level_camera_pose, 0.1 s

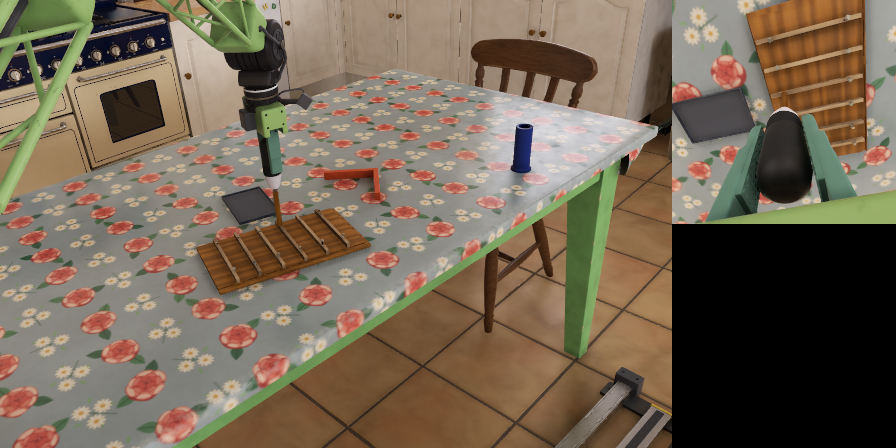R -162 485 1078, 1 100 0, 44 0 -90, 36. Base. Camera 633, -4 50 87, 100 7 0
R459621520501600500544500410036 B500500500

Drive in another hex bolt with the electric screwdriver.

R459624520501600501544500410000
